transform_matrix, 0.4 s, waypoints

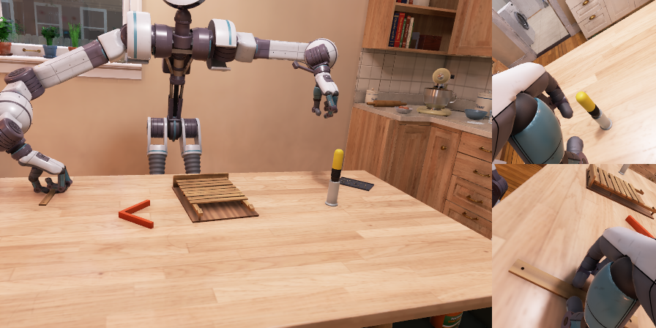R 529 -495 0, -12 2 -99, 13 99 0, 6, tips 24 37 134, 27 74 136, 9 54 87. L 598 477 305, 1 0 -100, -99 -12 -1, 18, tips 24 -31 134, 25 -85 136, 8 -55 93. Base. Camera 1924 -261 539, -91 30 -29, 29 95 8
right matrix: -0.984 0.130 -0.118 0.529 0.129 0.991 0.020 -0.495 0.120 0.005 -0.993 0.000; gripper: 0.006; thumb: 0.024 0.037 0.134; index: 0.027 0.074 0.136; middle: 0.009 0.054 0.087
left matrix: 0.121 -0.993 0.005 0.598 -0.993 -0.121 0.001 0.477 0.000 -0.006 -1.000 0.305; gripper: 0.018; thumb: 0.024 -0.031 0.134; index: 0.025 -0.085 0.136; middle: 0.008 -0.055 0.093
base: 0.000 0.000 0.000

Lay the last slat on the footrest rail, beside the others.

right matrix: -0.984 0.130 -0.118 0.531 0.128 0.992 0.020 -0.492 0.120 0.005 -0.993 0.004; gripper: 0.000; thumb: 0.024 0.043 0.131; index: 0.028 0.068 0.134; middle: 0.009 0.054 0.080
left matrix: 0.121 -0.993 0.005 0.598 -0.993 -0.121 0.001 0.477 0.000 -0.005 -1.000 0.305; index: 0.026 -0.085 0.136
